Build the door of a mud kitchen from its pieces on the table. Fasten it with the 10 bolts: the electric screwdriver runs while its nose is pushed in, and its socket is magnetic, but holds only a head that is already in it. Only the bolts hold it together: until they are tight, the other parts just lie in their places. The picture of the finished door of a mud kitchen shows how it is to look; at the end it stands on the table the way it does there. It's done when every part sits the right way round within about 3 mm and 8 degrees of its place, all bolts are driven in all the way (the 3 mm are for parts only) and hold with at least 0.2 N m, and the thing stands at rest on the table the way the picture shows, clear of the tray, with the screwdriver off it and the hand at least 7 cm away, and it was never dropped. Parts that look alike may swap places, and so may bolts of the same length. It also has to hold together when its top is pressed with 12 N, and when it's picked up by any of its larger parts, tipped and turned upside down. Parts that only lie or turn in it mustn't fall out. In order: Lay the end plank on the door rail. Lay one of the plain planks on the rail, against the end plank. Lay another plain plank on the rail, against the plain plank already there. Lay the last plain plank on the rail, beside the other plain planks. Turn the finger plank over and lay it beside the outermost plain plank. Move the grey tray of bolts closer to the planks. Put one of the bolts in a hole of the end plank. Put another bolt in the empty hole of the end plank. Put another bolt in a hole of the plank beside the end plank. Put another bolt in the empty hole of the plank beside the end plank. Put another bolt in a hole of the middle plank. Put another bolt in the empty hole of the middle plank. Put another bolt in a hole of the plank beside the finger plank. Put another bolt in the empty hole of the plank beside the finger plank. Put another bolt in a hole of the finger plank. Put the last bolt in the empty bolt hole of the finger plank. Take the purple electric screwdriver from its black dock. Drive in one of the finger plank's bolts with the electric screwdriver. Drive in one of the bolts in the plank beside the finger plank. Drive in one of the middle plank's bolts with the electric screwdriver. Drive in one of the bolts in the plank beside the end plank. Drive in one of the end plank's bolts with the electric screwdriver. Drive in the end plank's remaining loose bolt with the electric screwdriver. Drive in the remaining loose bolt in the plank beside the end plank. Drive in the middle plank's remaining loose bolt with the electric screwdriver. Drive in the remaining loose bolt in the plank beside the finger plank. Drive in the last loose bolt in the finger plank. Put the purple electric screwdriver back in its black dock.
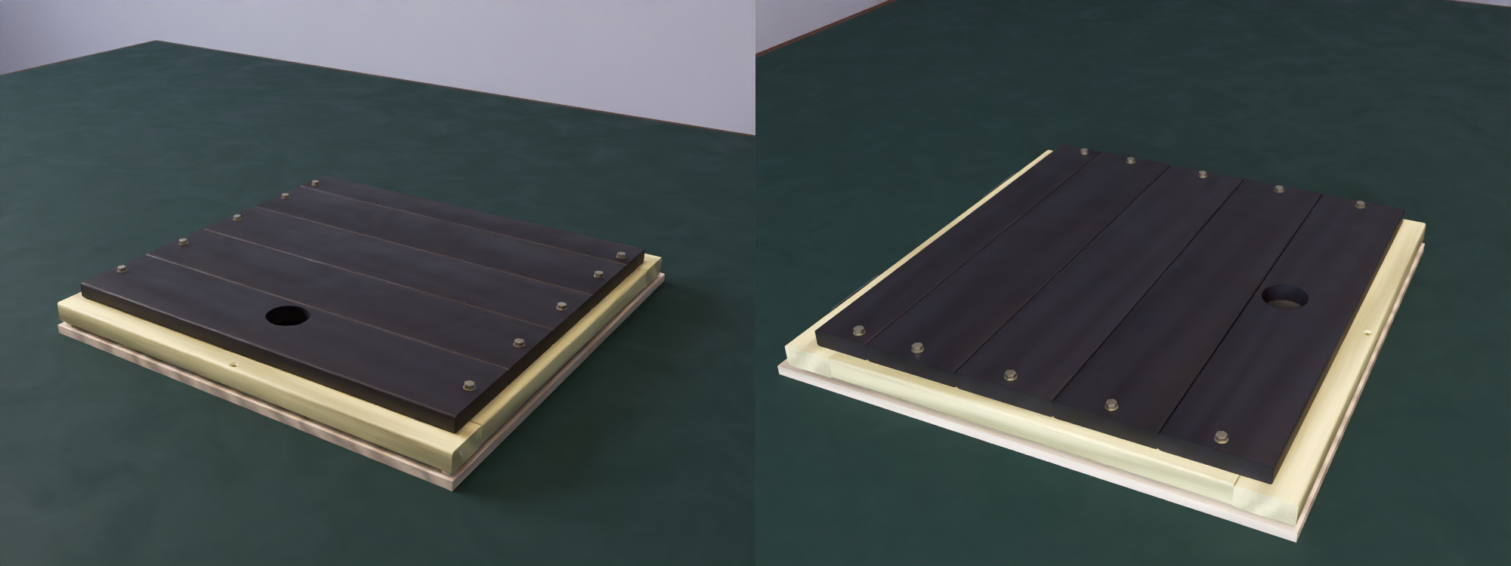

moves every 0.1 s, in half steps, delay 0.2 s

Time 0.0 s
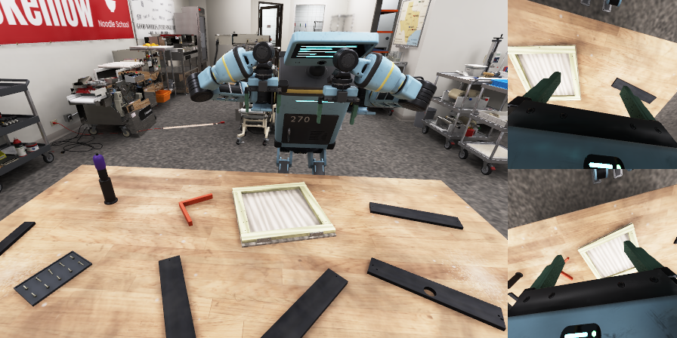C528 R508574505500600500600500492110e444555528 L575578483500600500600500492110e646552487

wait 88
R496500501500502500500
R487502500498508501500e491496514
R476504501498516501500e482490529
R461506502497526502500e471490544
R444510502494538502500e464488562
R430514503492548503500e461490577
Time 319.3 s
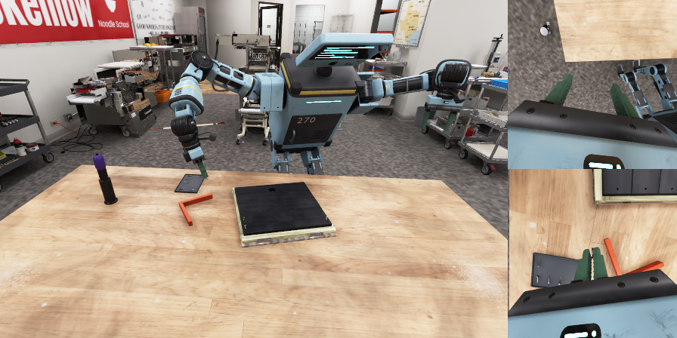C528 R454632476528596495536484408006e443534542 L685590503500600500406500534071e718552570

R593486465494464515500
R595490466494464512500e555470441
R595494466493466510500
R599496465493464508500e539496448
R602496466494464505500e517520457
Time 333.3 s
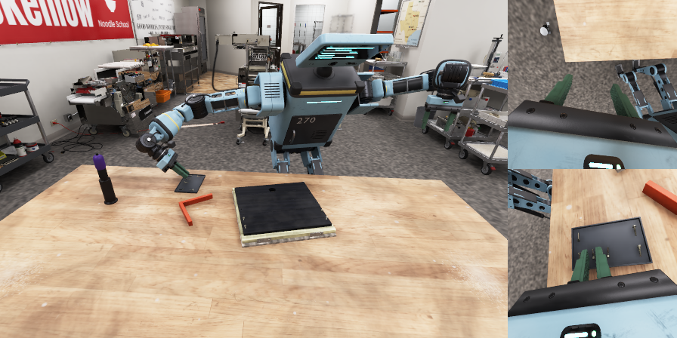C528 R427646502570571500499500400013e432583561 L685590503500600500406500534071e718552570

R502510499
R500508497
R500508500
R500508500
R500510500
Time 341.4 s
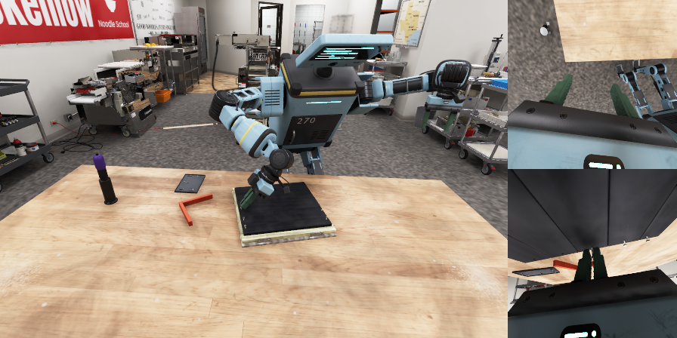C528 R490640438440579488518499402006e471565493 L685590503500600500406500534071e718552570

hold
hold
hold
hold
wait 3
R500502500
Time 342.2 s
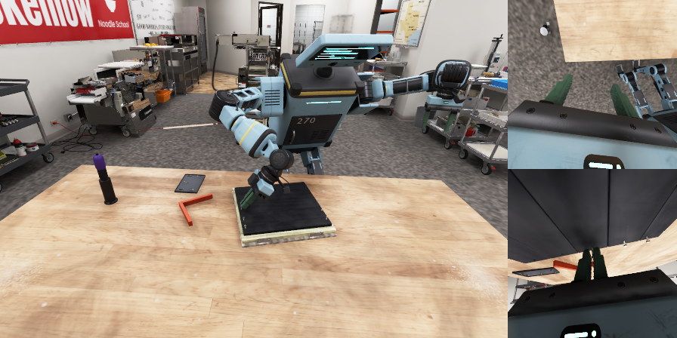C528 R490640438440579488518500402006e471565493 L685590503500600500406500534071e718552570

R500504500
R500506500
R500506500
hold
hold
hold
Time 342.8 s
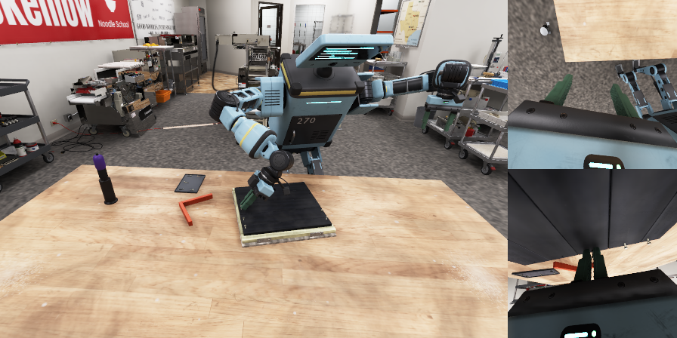C528 R490641438440579488518500402006e472566493 L685590503500600500406500534071e718552570

hold
hold
hold
hold
hold
hold
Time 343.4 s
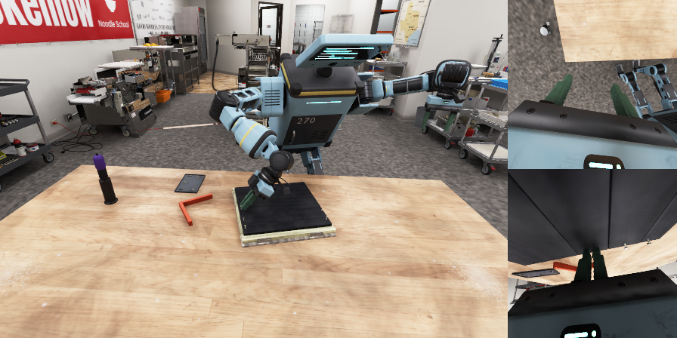C528 R490641438440579488518500402006e472566493 L685590503500600500406500534071e718552570

hold
hold
hold
hold
hold
hold
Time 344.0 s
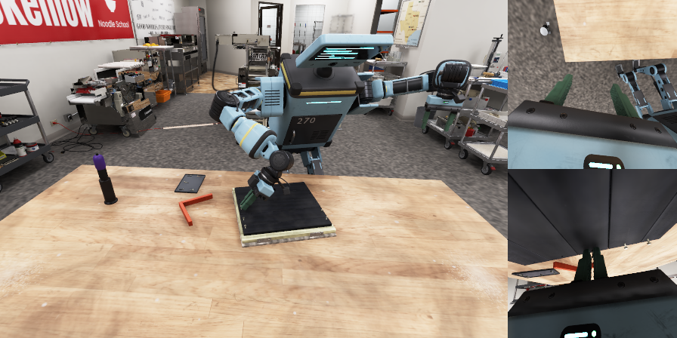C528 R490641438440579488518500402006e472566493 L685590503500600500406500534071e718552570

hold
hold
hold
hold
hold
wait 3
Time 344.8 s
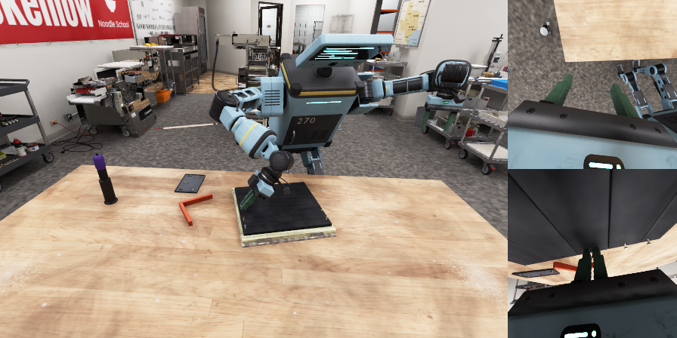C528 R490641438440579488518499402006e472566493 L685590503500600500406500534071e718552570

hold
hold
hold
hold
R500500500501500502514
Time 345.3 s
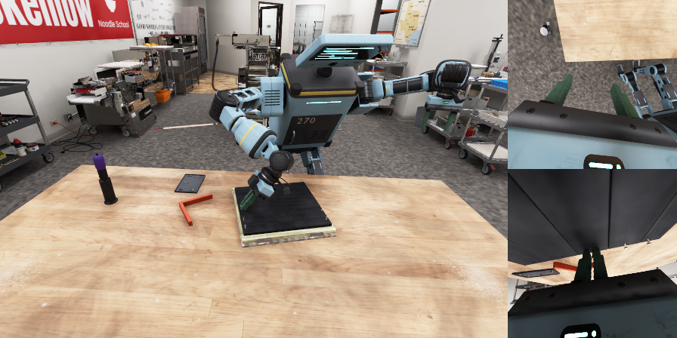C528 R490641438440579488518500402006e472566493 L685590503500600500406500534071e718552570

R500500500501500502509
hold
hold
R500498500
R500494500
R500486500499502498500
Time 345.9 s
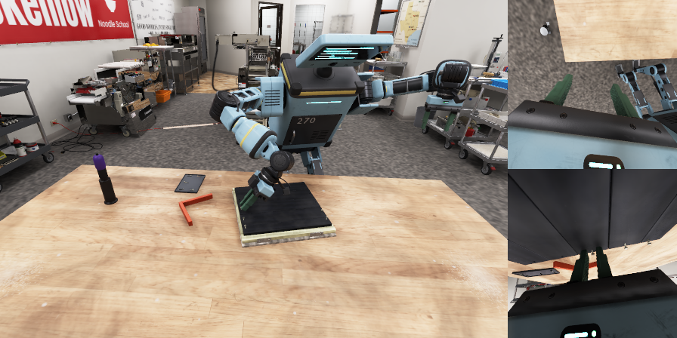C528 R490641438439579489518500402015e472566492 L685590503500600500406500534071e718552570

R498476501
R494466505499500496500
R485462514498500491500
R474464525498504484500
R463468533496506475500
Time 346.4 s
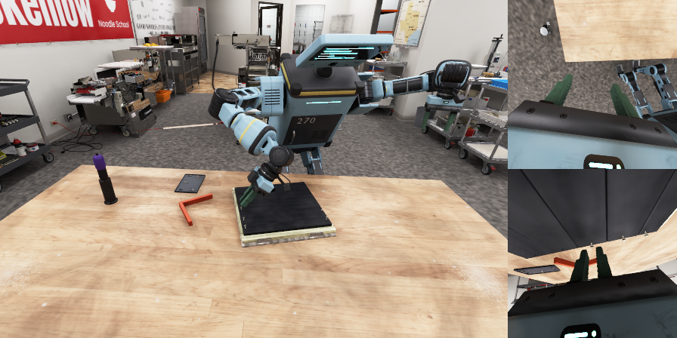C528 R489636438441580489518499402015e470563494 L685590503500600500406500534071e718552570

R455476539494506469506e417504575
R448488547493506465500
R441496552495508464504
R441498552494508462500
R443500553495508461500
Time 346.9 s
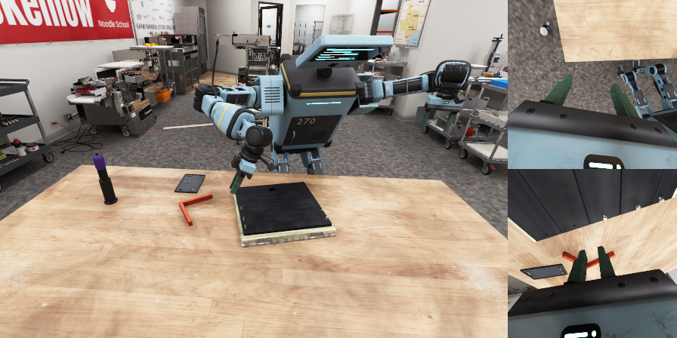C528 R479629448460591487512491401021e450562512 L685590503500600500406500534071e718553570

R441502555497508460500
R440504553498510461500
R440508553498510461500e473534600
R443508553498508461500
R444508552498508461500
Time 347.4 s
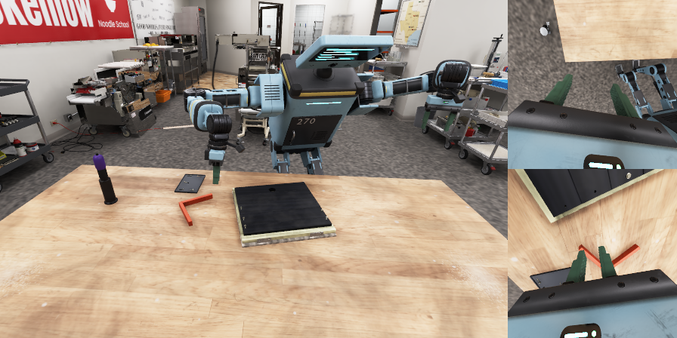C528 R463629463495599485500485401024e434572541 L685590503500600500406500534071e718553570

R443512553501508462500e495532574
R443512553501508462500
R441514555503508460500
R441516552503508460500
R441520552503508460500
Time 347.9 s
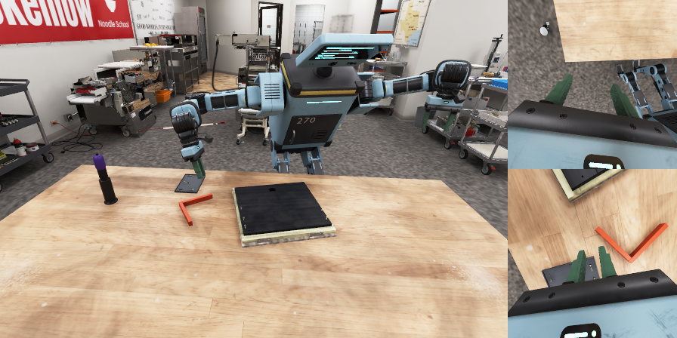C528 R447632477529594483486487402024e432581563 L685590503500600500406500534071e718552570

R445522549504508462500
R451526545505506466500
R458530537502504473500
R467532530503504480500
R479530518503502488500
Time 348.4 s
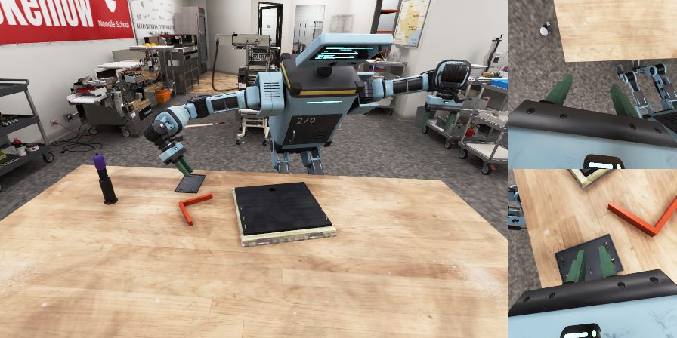C528 R432637491560578482476496403024e433586569 L685590503500600500406500534071e718552570

R487524510502500493500
R495518504500500497500
R498514501
hold
hold
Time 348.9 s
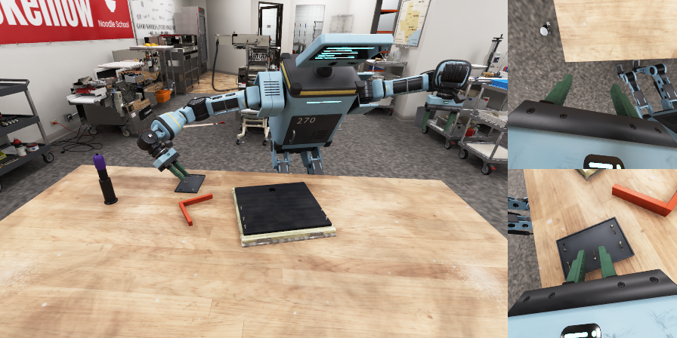C528 R426644495568571482475500403024e433588566 L685590503500600500406500534071e718552570

hold
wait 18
R500500500500500500489
R502504499500496500500
R502508499500490500500
R500510500500488500500
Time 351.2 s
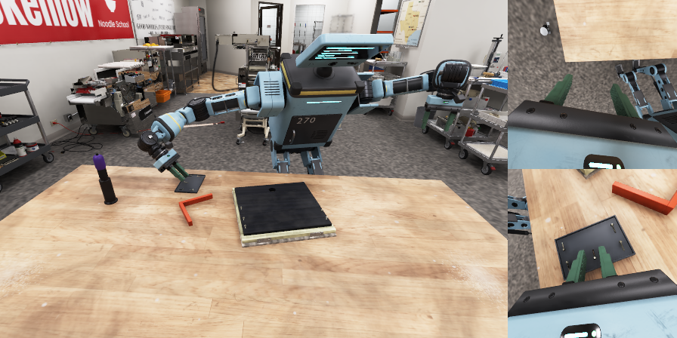C528 R426645495568571482475500403017e433588566 L685590503500600500406500534071e718552570

R500508500500490500500
R500508500500494500500e498488484
R500508500
R500510500
R500510500
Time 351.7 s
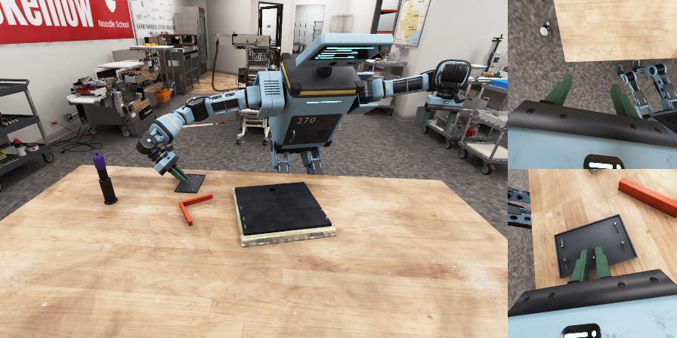C528 R426647495569571488483500401013e433586561 L685590503500600500406500534071e718552570

R500508500
R500500500
hold
hold
hold
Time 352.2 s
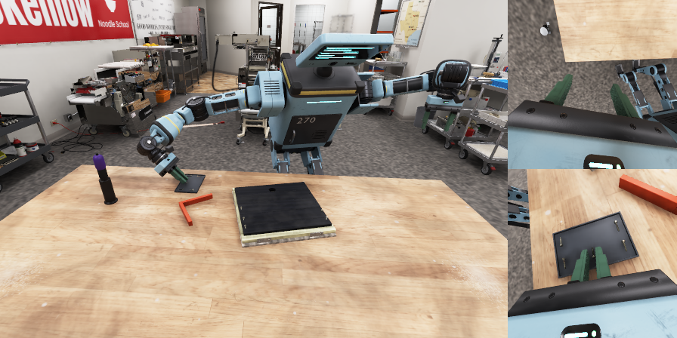C528 R426649495569571488483500402013e433586560 L685590503500600500406500534071e718552570

hold
hold
hold
R500500500500500500487
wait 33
R500498500
R500492500
R502482499
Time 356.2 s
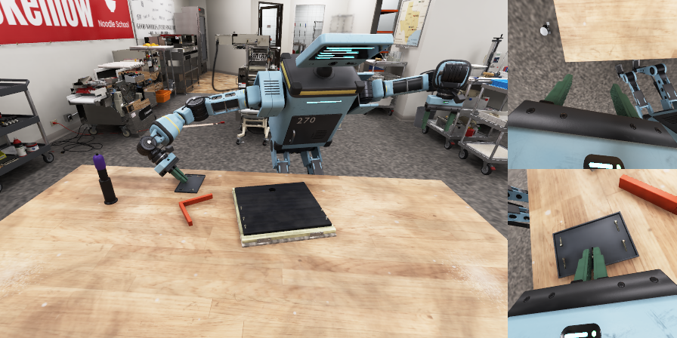C528 R426649495569571488483500402006e433586560 L685590503500600500406500534071e718552570

R503472500501500502500
R509466498499498506500
R516462495496494511500
R524462492496492518500
R533466490494490525500
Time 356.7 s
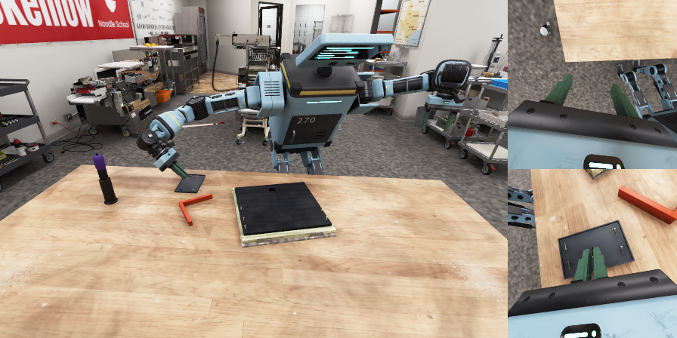C528 R428642495567573488484499401006e433585563 L685590503500600500406500534071e718552570

R542474486490488530500
R550482483490486533500
R558486481491482534500
R564486479493478533500
R570486477491476532500
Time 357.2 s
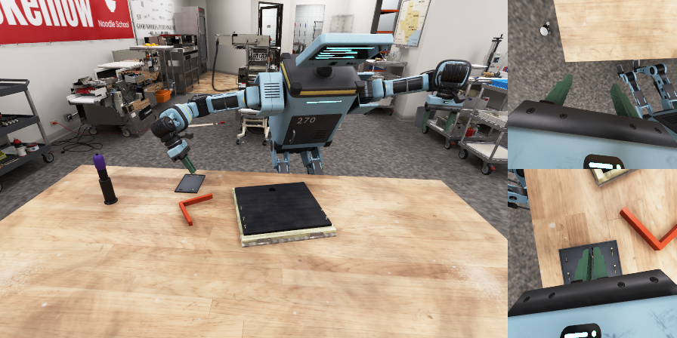C528 R439635491547588489497489401006e433586572 L685590503500600500406500534071e718552570

R576486475492474529500
R581486474493472528500
R585488473496470525500
R590488473497468522500
R593488470496468518500
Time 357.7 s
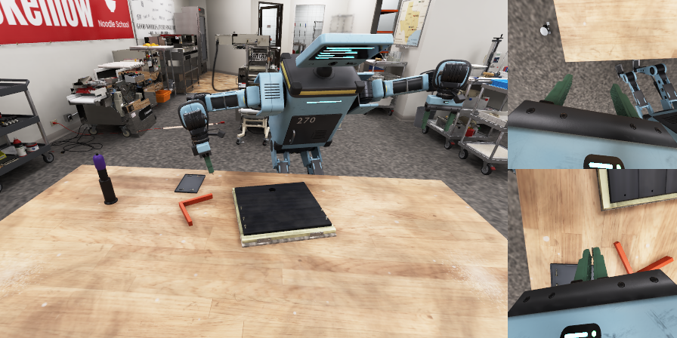C528 R459631485522597490525485404006e432582567 L685590503500600500406500534071e718552570

R594490469496466515500
R594490469497466512500
R597492469497466510500
R599494468493466508500
R600496470492466506500e535466411
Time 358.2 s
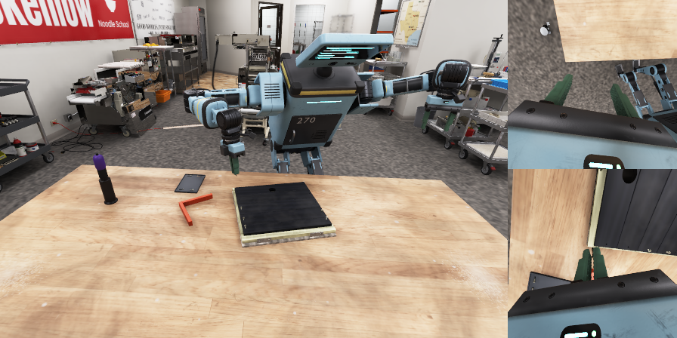C528 R484628477509599492555489417006e433573546 L685590503500600500406500534071e718552570

R597496469491466504500
R596498468488466504500e546474415
R599500465485466506500
R600508467482466506500
R595508466479468508500
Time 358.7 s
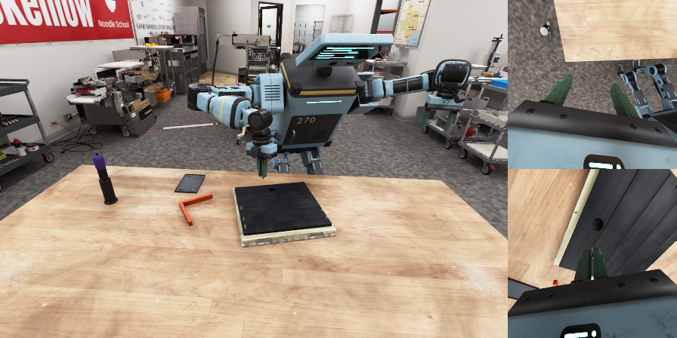C528 R511627468506599486579487440006e443563521 L685589503500600500406500534071e718552570

R592504466477470510500
R587506467474472512500e573490435
R583508467472474513500
R579506468472474516500
R572504469470478517500e580494450
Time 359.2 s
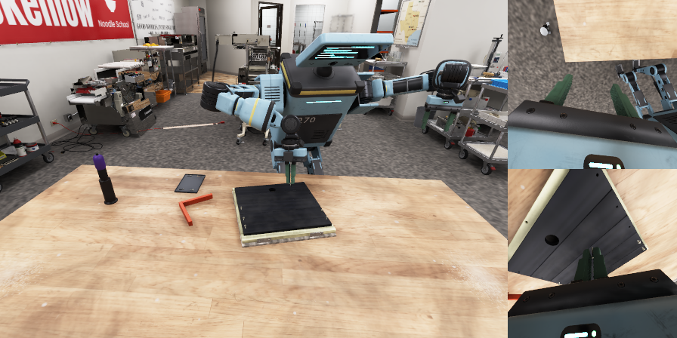C528 R537630459502594467594487468006e462558501 L685590503500600500406500534071e718552570

R562512476470482517500 Le500496500
R552516479474484515500
R538524484480488513500
R529518486484492509500
R517524492490496507500e528530487
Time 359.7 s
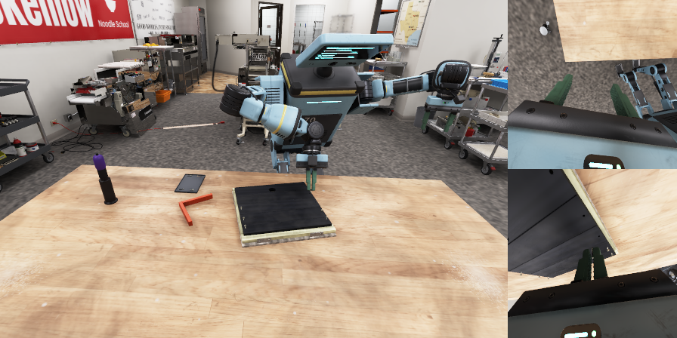C528 R554632452497583444599496489006e482558488 L685590503500600500406500534071e718552570

R508522497494498505500
R502516499e500524497
R502508499
hold
hold
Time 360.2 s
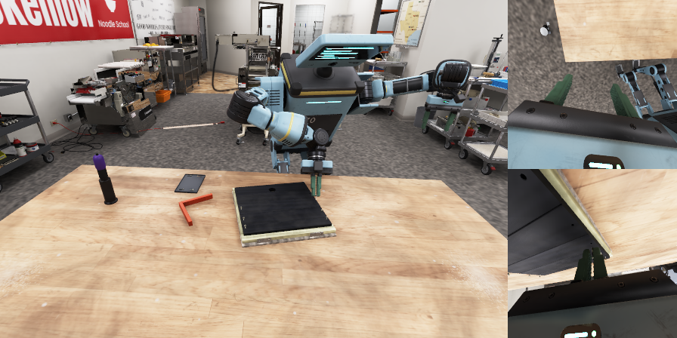C528 R557637450495579439600500492006e489564485 L685589503500600500406500534071e718552570

hold
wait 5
R497504500
R497508500
R500510500
R500508500
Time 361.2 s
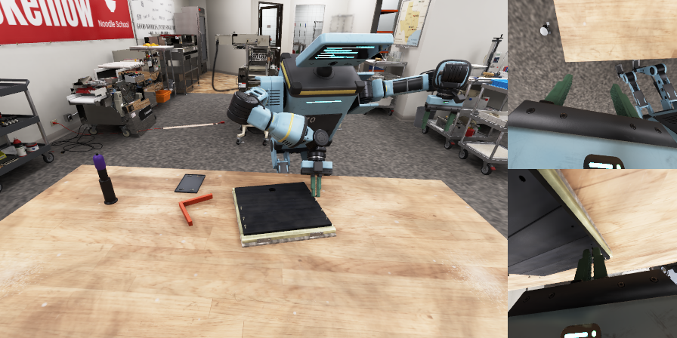C528 R557638450495579439600500492006e489565485 L685590503500600500406500534071e718552570

R500508500e497512500
R500508500
R500508500
R502504499
hold
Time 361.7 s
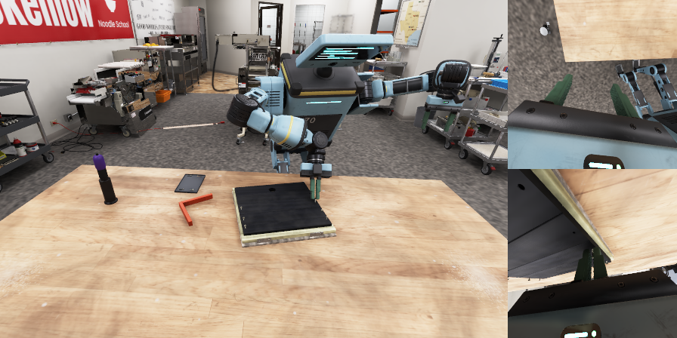C528 R557641450495579439600500492006e489567485 L685590503500600500406500534071e718553570

hold
hold
hold
hold
hold
hold
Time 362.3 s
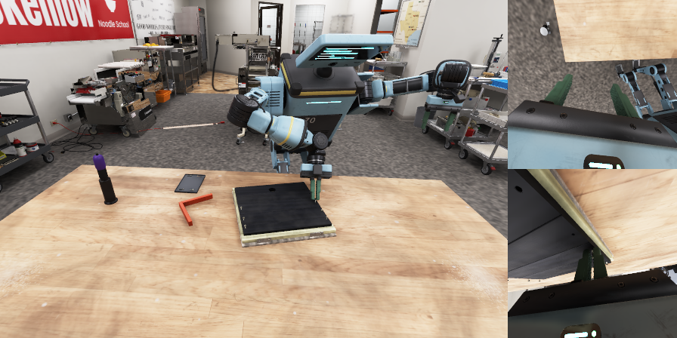C528 R557641450495579439600500492006e489567485 L685590503500600500406500534071e718553570

hold
hold
hold
hold
hold
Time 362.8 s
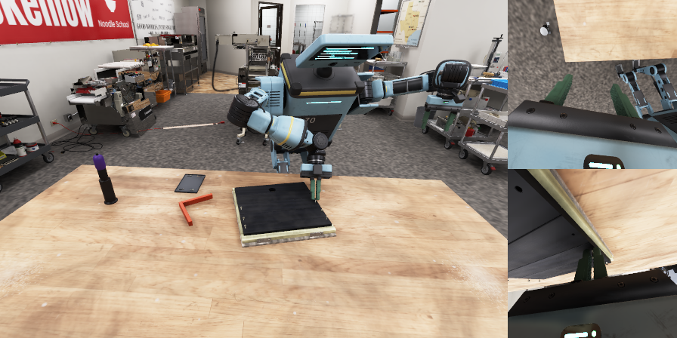C528 R557641450495579439600500492006e489567485 L685590503500600500406500534071e718553570

hold
hold
hold
hold
hold
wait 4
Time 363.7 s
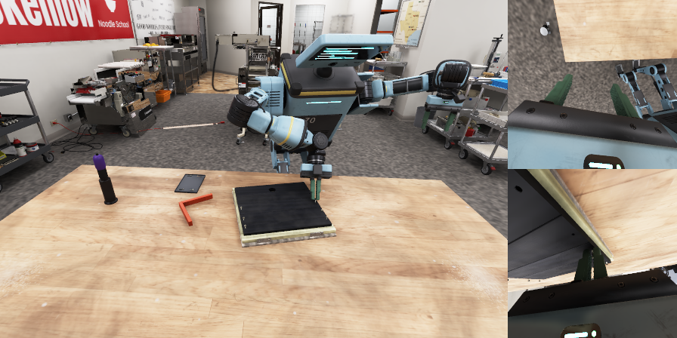C528 R557641450495579439600500492006e489567485 L685590503500600500406500534071e718553570

hold
hold
hold
hold
hold
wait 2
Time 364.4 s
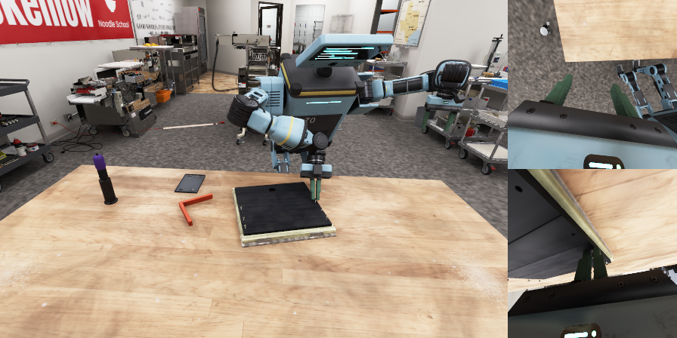C528 R557641450495579439600500492006e489567485 L685590503500600500406500534071e718553570

hold
hold
hold
hold
hold
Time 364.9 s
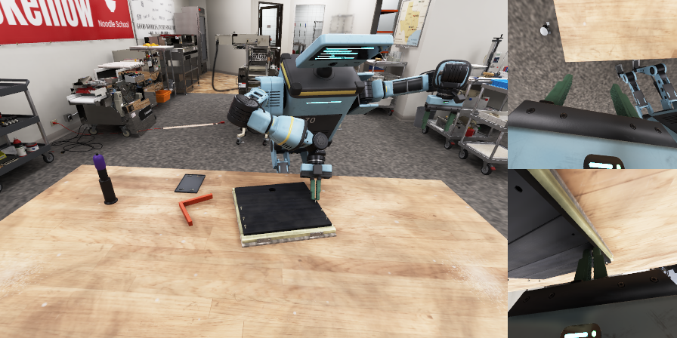C528 R557641450495579439600500492006e489567485 L685590503500600500406500534071e718553570

hold
hold
hold
hold
hold
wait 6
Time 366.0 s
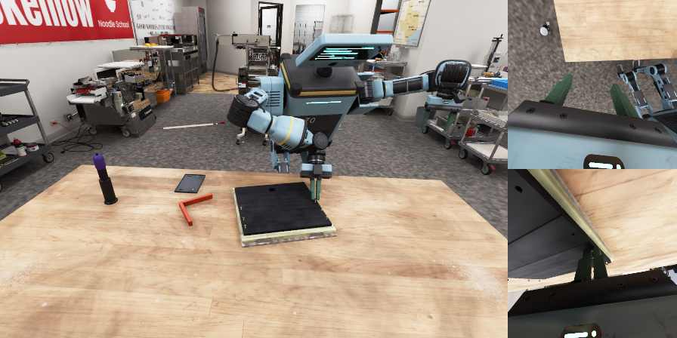C528 R557641450495579439600500492006e489567485 L685590503500600500406500534071e718553570

hold
hold
hold
hold
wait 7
R500500500500500500515
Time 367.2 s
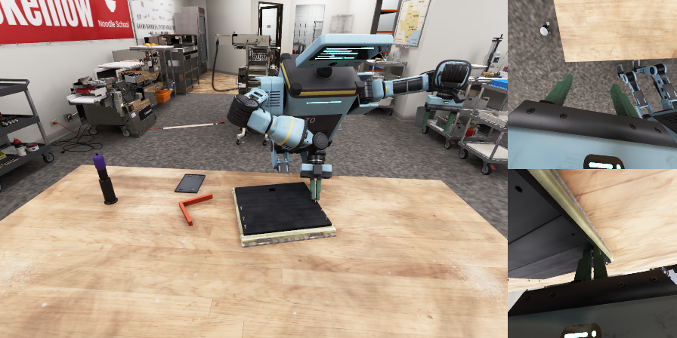C528 R557641450495579439600500492006e489567485 L685590503500600500406500534071e718553570

R500500500500500500509
hold
hold
hold
R500496500
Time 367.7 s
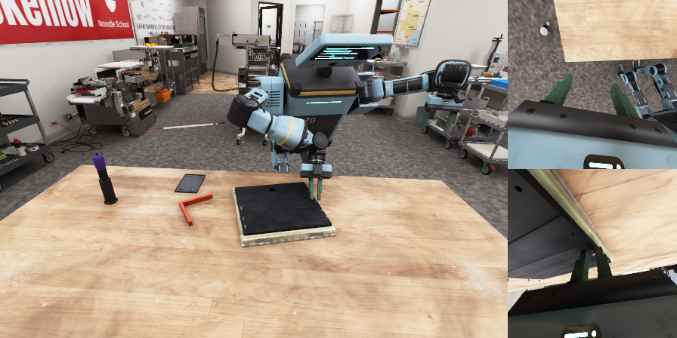C528 R557641450495579439600500492015e489567485 L685590503500600500406500534071e718553570

R500490500
R497480502
R495470504500502497500
R486464508502504493500e470486513
R472462513504506489500 Le500498500
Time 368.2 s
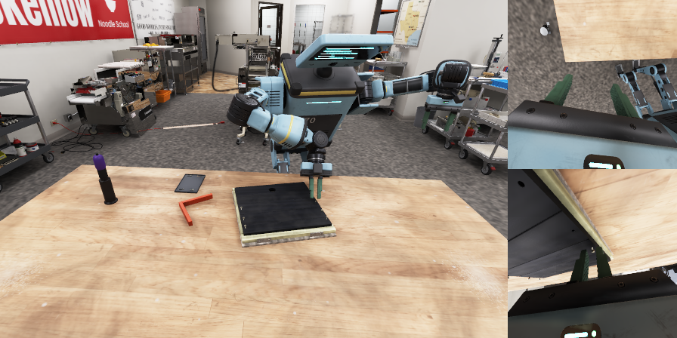C528 R557639450495579439600500492015e489566485 L685590503500600500406500534071e718553570

R457464520507510482500
R444472529510514477500
R434472529511518474500
R427486535514520472504
R425490537516522468500
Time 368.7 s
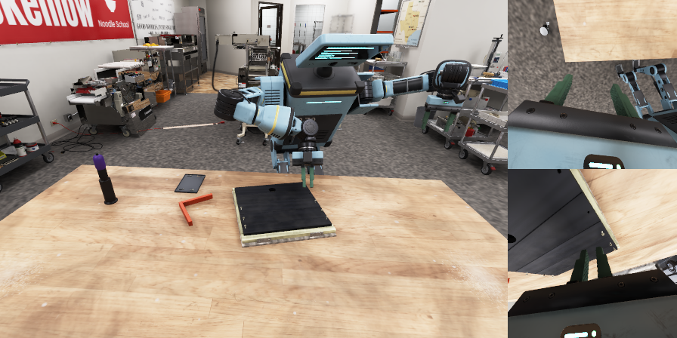C528 R548629455501582443598488484015e474563492 L685590503500600500406500534071e718552570

R422492536516522468506
R422494536517522470500
R422498539518522471500
R425498539518522471500
R423498538518522471500
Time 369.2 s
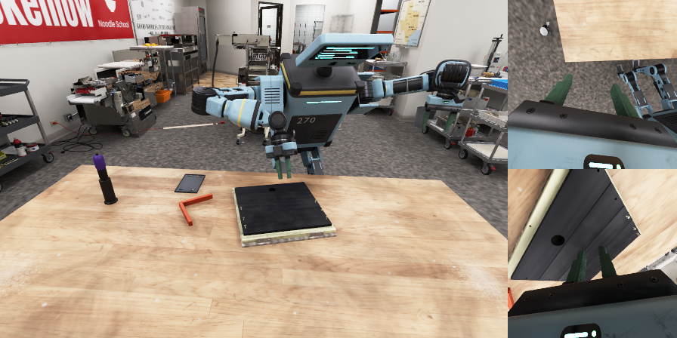C528 R527626465515587454585465461024e447565515 L685590503500600500406500534071e718552570

R422500539521522472500
R421502537522522473500
R421504537524522475500
R422504539524522475500e488520597
R422504539525522476500
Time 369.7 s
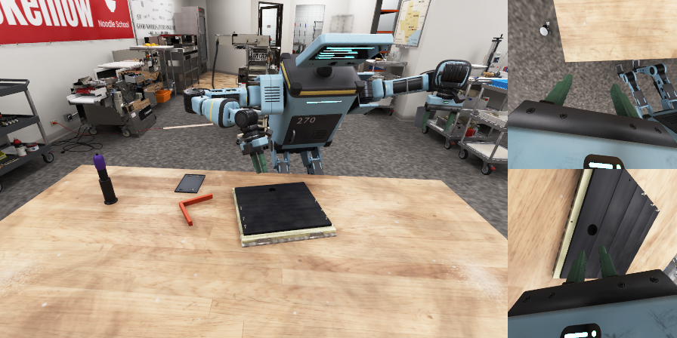C528 R506626475530589465564454438024e433573547 L685590503500600500406500534071e718552570

R422506539525524476500
R422510539526522478500
R421512537526522478500e504510555
R421512537527522480500 Le499504498
R422512539530520480500
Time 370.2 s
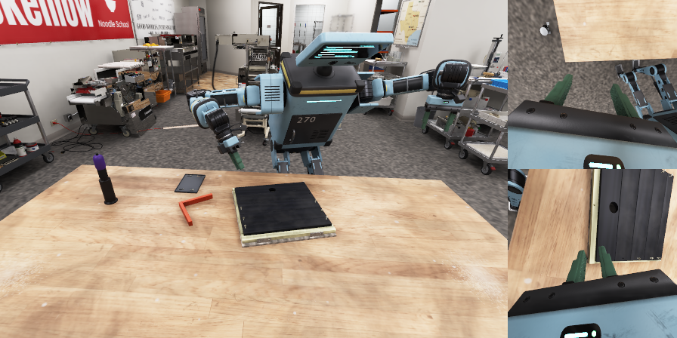C528 R485627486545587477538459417024e432579570 L685590503500600500406500534071e718552570

R423512538530520480500
R422518539530520480500
R422518539531520482500
R423518538532520483500
R425522537531518484500
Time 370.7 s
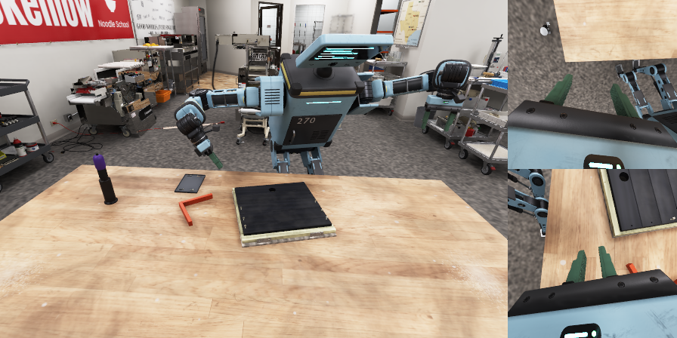C528 R463631496558581490513478403024e433580579 L685590503500600500406500534071e718552570

R430526533529516486500
R440530527524514489500
R452534523520512490500
R468532517514508495500
R480528510509504498500
